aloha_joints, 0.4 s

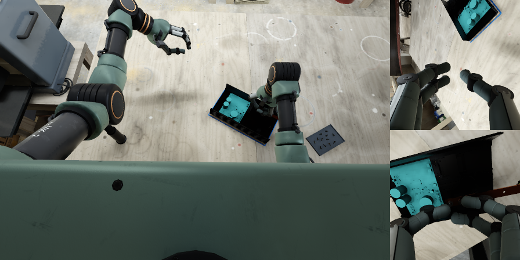R joints 10 4 91 4 -100 131, 474 -261 127, 1 0 -100, -65 -76 0, 7, tips 0 -15 131, 12 17 132, -12 1 127. L joints 45 -2 49 46 -87 -73, 657 48 275, 8 -74 -67, -23 64 -73, 14, tips 0 16 145, 12 -15 146, -12 -15 147. Torso joints 855. Base. Camera 111 0 830, 36 0 -93, 1 -100 0
[0.789, -0.031, 0.858, 0.808, -1.526, -1.271, 0.11, 0.000, 0.016, 0.145, 0.012, -0.015, 0.146, -0.012, -0.015, 0.147, 0.171, 0.064, 1.585, 0.062, -1.748, 2.279, 0.05, 0.000, -0.015, 0.131, 0.012, 0.017, 0.132, -0.012, 0.001, 0.127, 0.855, 0.000, 0.000, 0.000]

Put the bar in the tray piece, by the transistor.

[0.789, -0.030, 0.859, 0.808, -1.526, -1.271, 0.11, 0.000, 0.016, 0.146, 0.012, -0.015, 0.146, -0.012, -0.015, 0.147, 0.167, 0.061, 1.580, 0.058, -1.740, 2.279, 0.00, 0.000, -0.008, 0.127, 0.012, 0.005, 0.125, -0.012, 0.002, 0.128, 0.855, 0.000, 0.000, 0.000]
